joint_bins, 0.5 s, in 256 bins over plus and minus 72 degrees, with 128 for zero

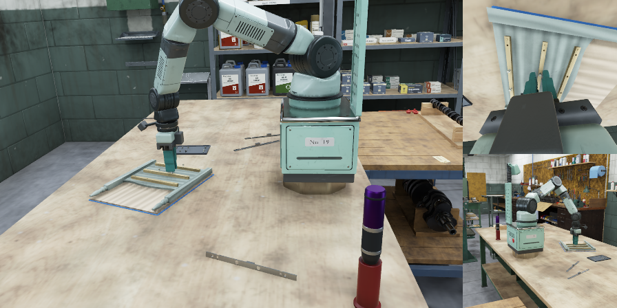R joints -29 60 -33 109 63 32 133, 450 -5 810, 0 0 -100, 3 100 0, 14. Camera 81 1213 1284, 13 -93 -33, -99 -12 -5

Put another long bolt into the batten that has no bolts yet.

136 122 122 126 104 139 103 30
